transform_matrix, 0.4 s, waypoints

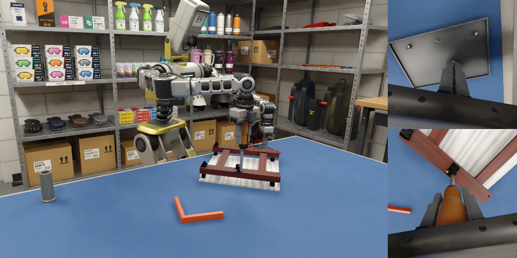R 559 -233 186, 0 0 -100, 26 97 0, 35. L 455 223 15, 1 0 -100, -63 78 -1, 2. Base. Camera 1036 -1170 507, -58 77 -26, 80 61 1
right matrix: -0.966 0.257 -0.001 0.559 0.257 0.966 0.003 -0.233 0.002 0.003 -1.000 0.186; gripper: 0.035
left matrix: -0.778 -0.628 0.007 0.455 -0.628 0.778 -0.002 0.223 -0.004 -0.006 -1.000 0.015; gripper: 0.002
base: 0.000 0.000 0.000

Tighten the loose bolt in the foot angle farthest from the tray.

right matrix: -0.966 0.257 -0.004 0.559 0.257 0.966 0.004 -0.234 0.005 0.003 -1.000 0.179; gripper: 0.000
left matrix: -0.778 -0.628 0.006 0.456 -0.628 0.778 -0.001 0.223 -0.004 -0.004 -1.000 0.014; gripper: 0.000
